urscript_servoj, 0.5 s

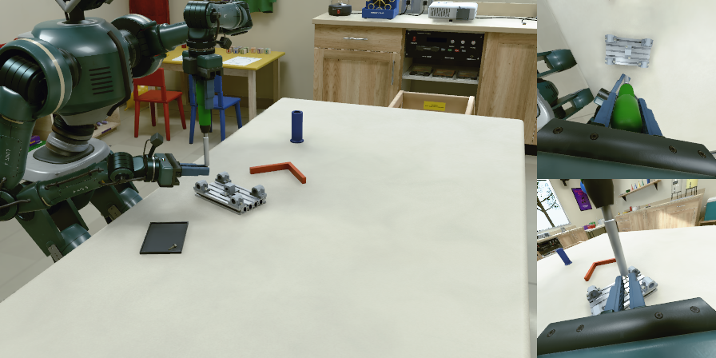R joints -20 11 -23 130 32 -33 151, 380 -17 113, 73 66 -18, 67 -74 0, 10. L joints 105 14 -83 97 106 -98 -35, 388 -10 292, -1 0 -100, 87 -50 -1, 36. Torso joints 355. Base. Camera 1052 -1245 682, -34 85 -39, 93 37 -1
servoj([-0.3427, 0.1885, -0.3986, 2.2761, 0.5672, -0.5752, 2.6278]) # right
rq_move(233) # right
servoj([1.8347, 0.2402, -1.4554, 1.6864, 1.8572, -1.7088, -0.6086]) # left
rq_move(171) # left
set_torso([0.355])
set_base([0.000, 0.000, 0.0000])

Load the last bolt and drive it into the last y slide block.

servoj([-0.4320, 0.2770, -0.3092, 2.4111, 0.5918, -0.6788, 2.6504]) # right
rq_move(232) # right
servoj([1.8347, 0.2440, -1.4548, 1.6790, 1.8567, -1.7121, -0.6189]) # left
rq_move(194) # left
